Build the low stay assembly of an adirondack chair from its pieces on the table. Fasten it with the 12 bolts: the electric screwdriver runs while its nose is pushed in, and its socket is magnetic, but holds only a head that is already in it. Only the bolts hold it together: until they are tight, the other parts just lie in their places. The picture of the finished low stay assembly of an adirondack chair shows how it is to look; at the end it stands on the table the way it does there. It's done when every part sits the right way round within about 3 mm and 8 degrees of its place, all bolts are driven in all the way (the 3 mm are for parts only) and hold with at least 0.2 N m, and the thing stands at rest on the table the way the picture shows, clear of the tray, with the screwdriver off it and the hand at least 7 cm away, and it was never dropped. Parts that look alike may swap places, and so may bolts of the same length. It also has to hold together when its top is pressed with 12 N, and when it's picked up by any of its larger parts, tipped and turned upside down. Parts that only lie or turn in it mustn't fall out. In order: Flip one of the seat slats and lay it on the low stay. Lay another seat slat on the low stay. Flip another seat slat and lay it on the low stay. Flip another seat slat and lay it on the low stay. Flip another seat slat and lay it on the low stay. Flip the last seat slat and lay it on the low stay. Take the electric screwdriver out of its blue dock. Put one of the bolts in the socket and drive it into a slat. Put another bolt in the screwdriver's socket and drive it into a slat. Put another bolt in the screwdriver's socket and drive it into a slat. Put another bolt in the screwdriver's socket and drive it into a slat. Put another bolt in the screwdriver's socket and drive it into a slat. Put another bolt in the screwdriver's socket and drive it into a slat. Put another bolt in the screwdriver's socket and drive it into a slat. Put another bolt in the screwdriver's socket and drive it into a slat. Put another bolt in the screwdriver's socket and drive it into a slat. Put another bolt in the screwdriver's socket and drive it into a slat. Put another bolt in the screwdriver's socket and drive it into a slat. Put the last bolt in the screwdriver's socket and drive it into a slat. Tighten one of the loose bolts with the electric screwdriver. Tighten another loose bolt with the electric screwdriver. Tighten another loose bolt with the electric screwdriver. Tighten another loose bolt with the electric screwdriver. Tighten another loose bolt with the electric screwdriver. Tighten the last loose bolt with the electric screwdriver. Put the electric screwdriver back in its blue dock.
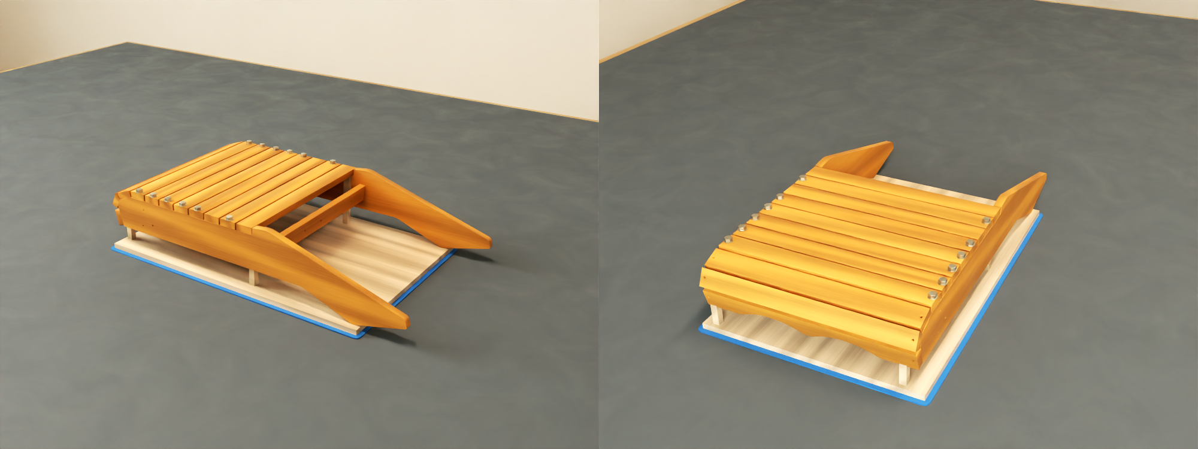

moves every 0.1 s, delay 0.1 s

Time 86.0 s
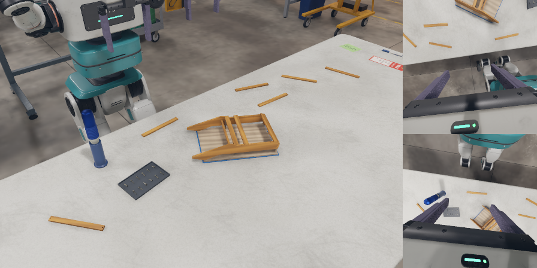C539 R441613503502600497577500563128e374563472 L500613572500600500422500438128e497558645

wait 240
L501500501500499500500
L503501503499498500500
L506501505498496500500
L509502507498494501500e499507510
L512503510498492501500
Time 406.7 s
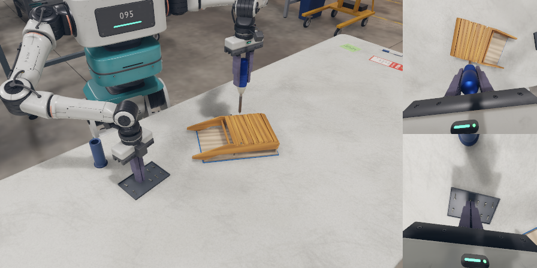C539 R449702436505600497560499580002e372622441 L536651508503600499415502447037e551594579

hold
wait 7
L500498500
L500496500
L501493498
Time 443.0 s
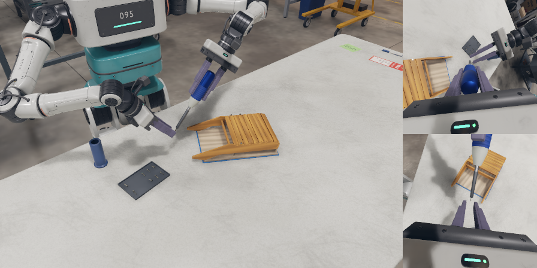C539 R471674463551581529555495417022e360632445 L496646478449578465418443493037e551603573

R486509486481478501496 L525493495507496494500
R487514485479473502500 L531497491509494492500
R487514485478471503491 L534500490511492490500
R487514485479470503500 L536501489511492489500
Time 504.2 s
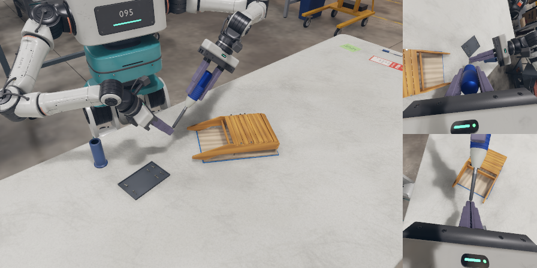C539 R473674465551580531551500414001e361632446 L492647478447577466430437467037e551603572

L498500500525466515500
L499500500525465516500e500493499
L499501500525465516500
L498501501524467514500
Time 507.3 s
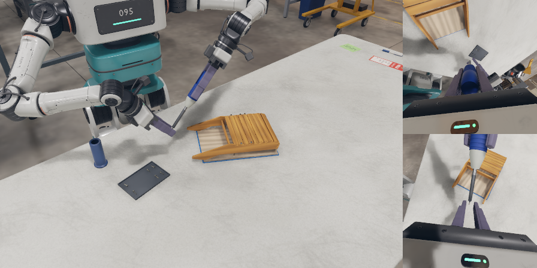C539 R473674465552580531552500414022e361631446 L491647479447578467510467406037e551600572

R499500499 L501498501
R492498495499498499500 L505493502
R486498490496495499503 L511489504500501498500
R487503489488487500500 L519490502499505494500
R492510488481479501496 L527494497498510490500
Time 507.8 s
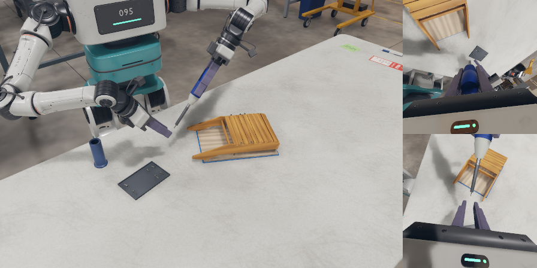C539 R469674462551581530557495418022e359630446 L494644480448579468508467406037e551599573

R494513488480475501500 L532499493498513486500
R492514489480474502492 L533501491497515484500
R490513489480473502500 L533500490498517484500e497489479
R491512489481472502500 L534499489499517484500
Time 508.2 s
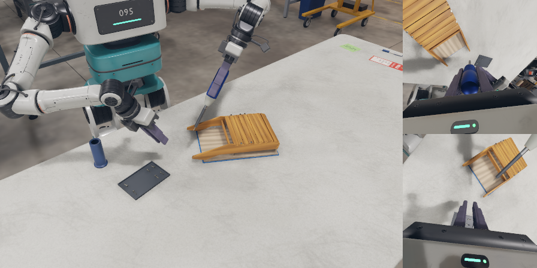C539 R466680457538590520585474455017e363626444 L511644477461589477476466409037e551595565

R492512488483472503500 L535500489500517484500
R492512489484472504497 L535501490500518484500
R492512489484471505500 L535500490501519485500
R492511488485471505500 L536500490502519486500
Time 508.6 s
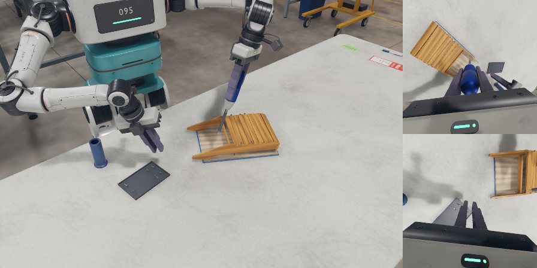C539 R463684453528595512596472496014e367624443 L525645473476596485449474418037e549592557

R493512487487470506500 L537501489502518486500
R492512487488470507496 L536500489503518487500
R492511489489471507500 L531499490504517488500
R491511490491472507500 L525499491503514490500
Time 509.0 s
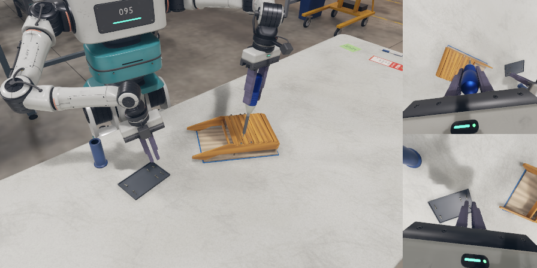C539 R460690447516599503588485544010e373621441 L541645468492599495424490435037e545589547

R493508491493476507500 L518502494502510493500
R495506493494481506500 L512505497502507495500
R497504495496486504500 L506506499
R497503497498491503500 L501505500
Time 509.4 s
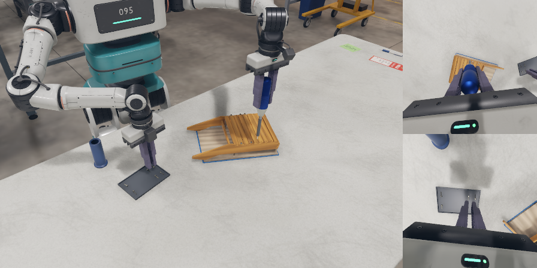C539 R457694444506600496568499574010e379618441 L549647466501600499415500447037e542588540

R499501499
R500500500500499500500 L500500500
L500499500
R499500500500500500500
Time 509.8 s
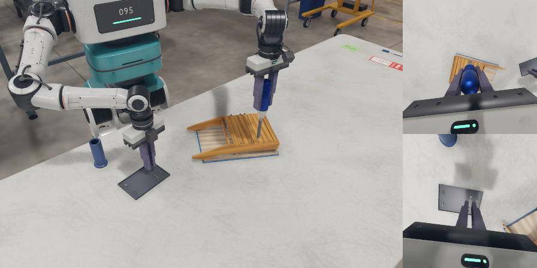C539 R457694444505600496565500576010e379618441 L549648466501600499416500446037e542588540

hold
hold
hold
hold
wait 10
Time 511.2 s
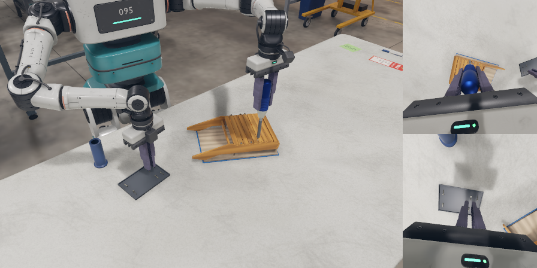C539 R456694444505600496565500576010e379618441 L549648466501600499416500446037e542588540

hold
hold
hold
hold
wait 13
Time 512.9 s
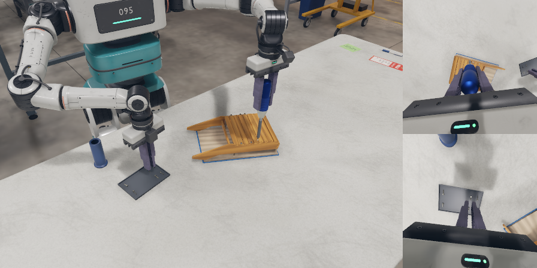C539 R456694444505600496565500576010e379618441 L549648466501600499416500446037e542588540

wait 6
R500505501 L499500501
R500512502 L499503503
R500513503500501500500 L499505504
R500509501 L498505505
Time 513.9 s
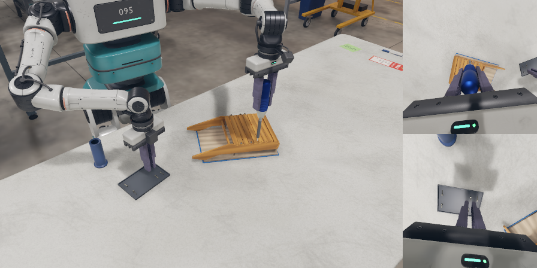C539 R456697444505600496565500576010e379619441 L548649466501600499416500446037e543589541

R500507500 L498503504
R500507500 L500502502
R500506500 L500502500
R499504500 L500502500
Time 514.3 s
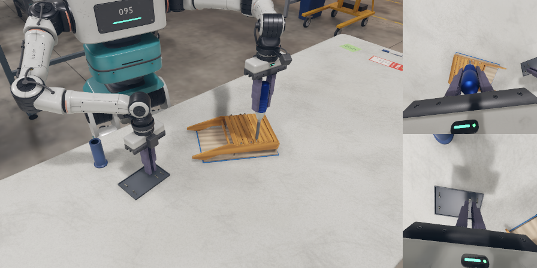C539 R456701444505600496566500575010e380621442 L548651468501600499416500446037e544590543

R499502500
R499502499
hold
hold
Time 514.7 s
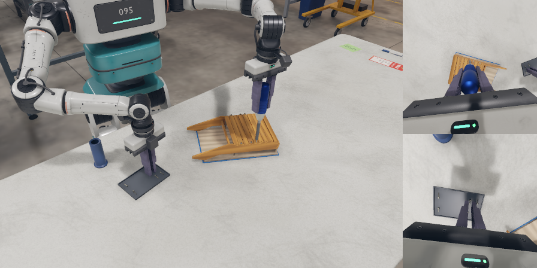C539 R456702444505600496566500576010e380621442 L548652468501600499416500446037e544590543

hold
hold
hold
hold
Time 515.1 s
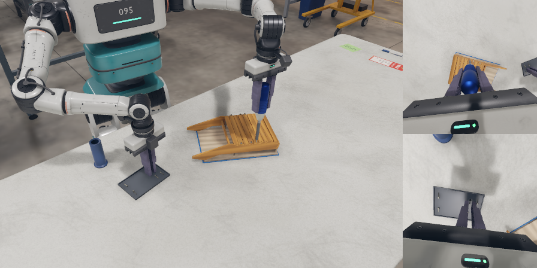C539 R456702444505600496566500576010e380621442 L548652468501600499416500446037e544590543

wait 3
R500501499499500500490
L500500499
R500501499500500500500 L500501499
L500502499
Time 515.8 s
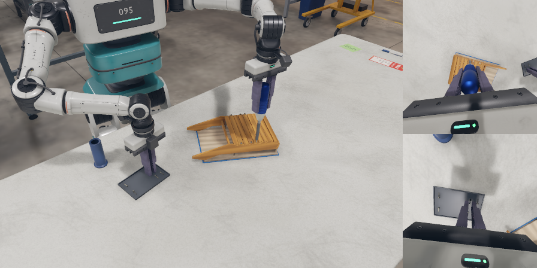C539 R456702444505600496566500576010e380621442 L548652468501600499416500446037e543591542

L500501499
L500501500
L500501500
hold
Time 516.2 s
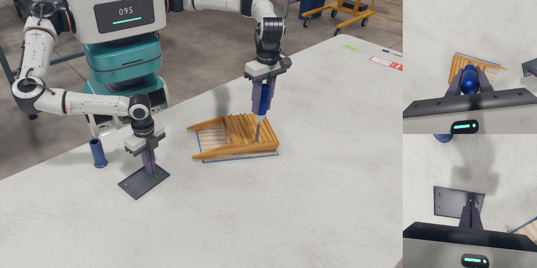C539 R456702444505600496566500576002e380621442 L548653467501600499416500446037e543591542

L500500500
hold
hold
hold
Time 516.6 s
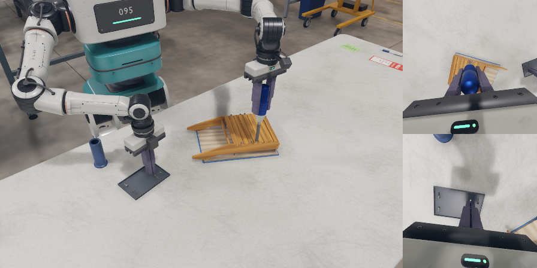C539 R456702444505600496566500576002e380621442 L548653467501600499416500446037e543591542

hold
hold
hold
hold
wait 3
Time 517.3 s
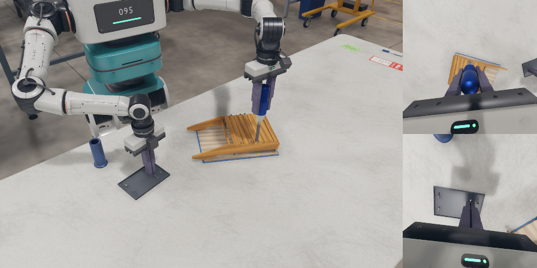C539 R456702444505600496566500576002e380621442 L548653467501600499416500446037e544591542

hold
L499500501
hold
L499499501
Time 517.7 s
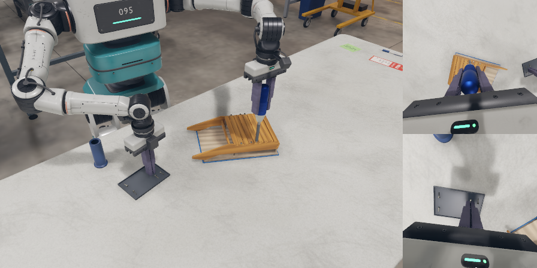C539 R456702444505600496566500576002e380621442 L548653468501600498416500446037e544591543

hold
L500499500
hold
hold
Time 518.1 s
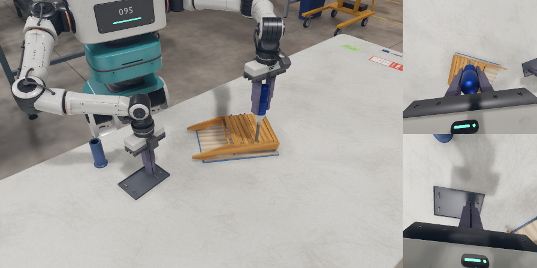C539 R456702444505600496566500576002e380621442 L548653468501600498416500446037e544591543

L500500499
hold
hold
hold
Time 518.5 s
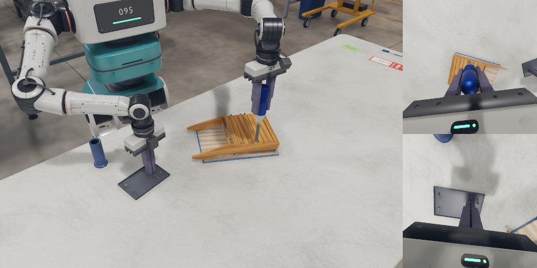C539 R456702444505600496566500576002e380621442 L548653468501600499416500446037e543591542

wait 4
R500500500 L500500500
R500492501500502499500 L500502500
R501483503501505498500 L500504501
R505481506504515496500 L501505501
R508484510507524493500 L501505501
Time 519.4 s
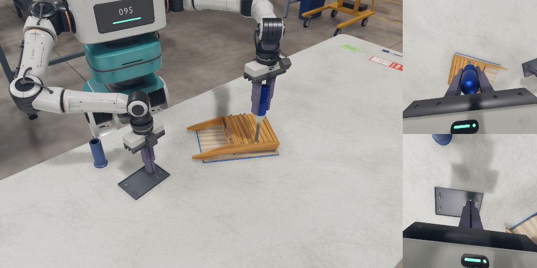C539 R456698445506600496568499573002e378620442 L548654468501600499416500446037e544591543

R509487512509529492500
R510488513510531492500 L501504500
R511488513512530493500
R511487513513530493500
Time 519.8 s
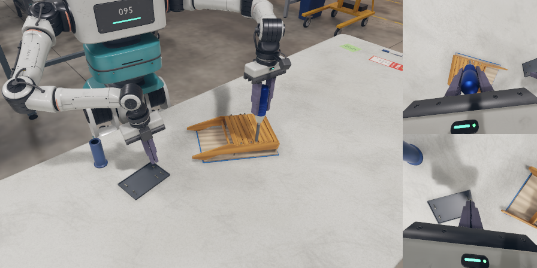C539 R461691450519598504593481532002e372622442 L548654468501600498416500446037e544591543

R511486514514530494500
R510486513515530495500
R510486513516529496500
R510487514517528496500
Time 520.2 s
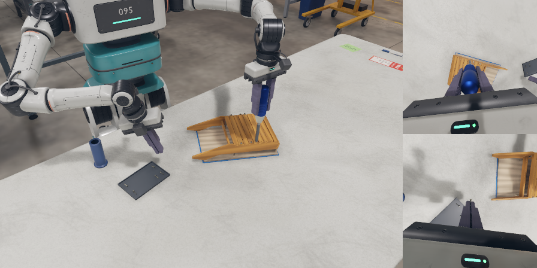C539 R465684455531594514594471483002e367625443 L548654468501600498416500446037e544591543

R510487514518528497500
R511487513519527498500
R511487512519526498500
R510488511519524499500
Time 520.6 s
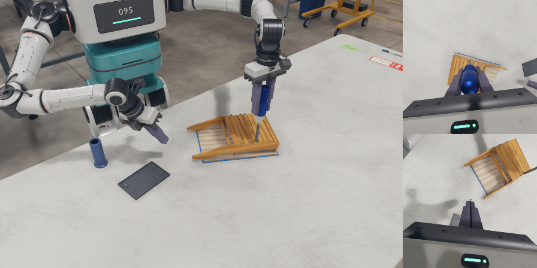C539 R470679461542587524577479439002e364629445 L548654468501600499416500446037e544592543

R508490510517520499500
R507492508514516500500
R506495505510511500500 L501502500
R504497504507507500500 L500500500
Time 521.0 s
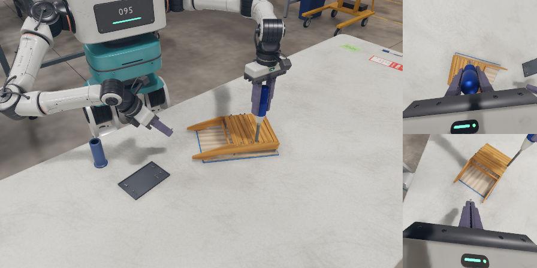C539 R473675465551581530556496417002e362631447 L548654468501600499416500446037e544592543

R502499502
R501500500501501500500 L500500500
R500500500
hold
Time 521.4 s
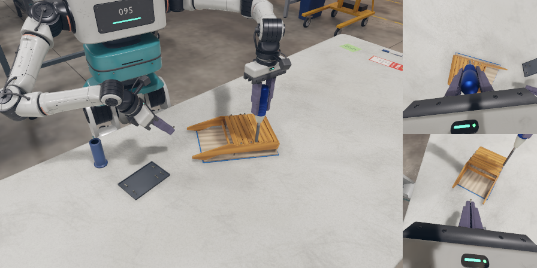C539 R473674466552579532552500414002e362632447 L548654468501600499416500446037e544591543

hold
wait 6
L500502500
L500504500
L500505500
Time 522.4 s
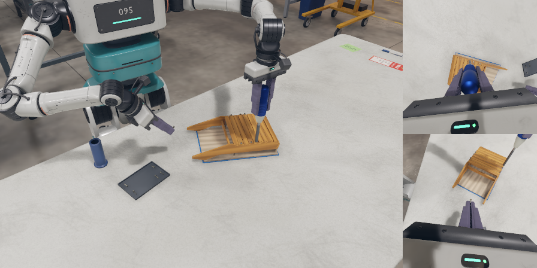C539 R473674466552579532552500414002e362632447 L548654468501600499416500446037e544591543

L500505500
L500505500
L500505499
hold
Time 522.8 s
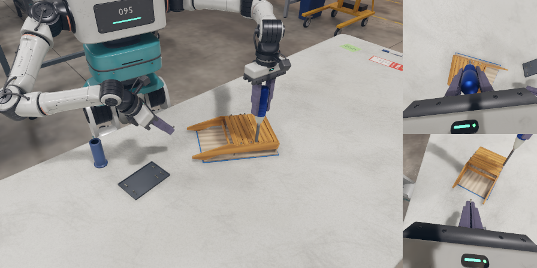C539 R473674466552579532552500414002e362632447 L548655468501600499416500446037e544592542

L501504500
hold
L500504500
hold
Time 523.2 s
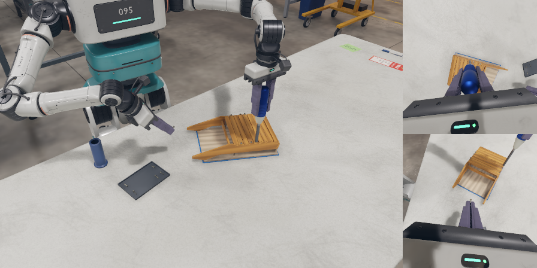C539 R473674466552579532552500414002e362632447 L548655468501600499416500446037e544592542

L500505500
L500505500
L500505500
hold
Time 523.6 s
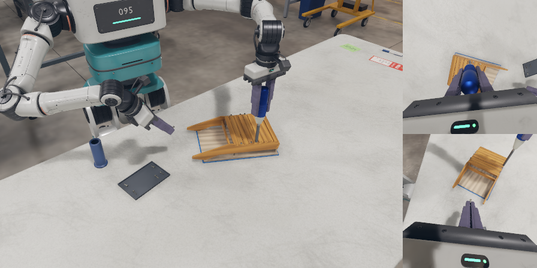C539 R473674466552579532552500414002e362632447 L548655468501600499416500446037e544592542

hold
hold
L501504501
hold
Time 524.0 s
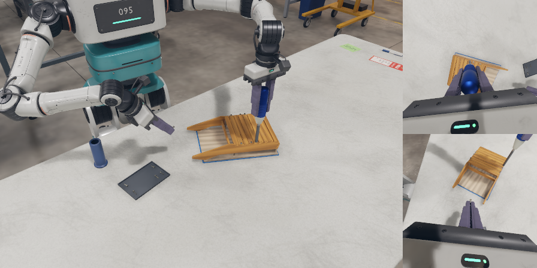C539 R473674466552579532552500414002e362632447 L548655468501600498416500446037e544592543

hold
L500505500
hold
hold
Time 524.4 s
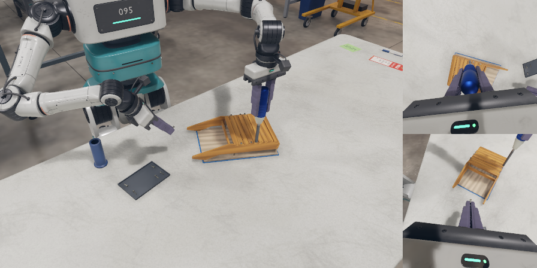C539 R473674466552579532552500414002e362632447 L548655468501600498416500446037e544592543

hold
hold
hold
hold
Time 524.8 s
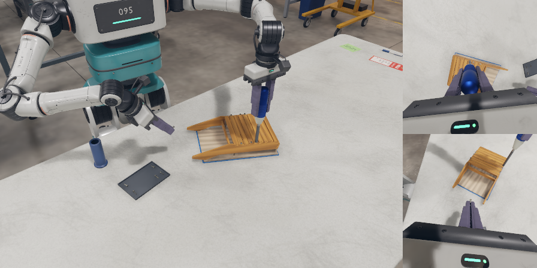C539 R473674466552579532552500414002e362632447 L548655468501600498416500446037e544592543

hold
hold
hold
L500501500500499500500
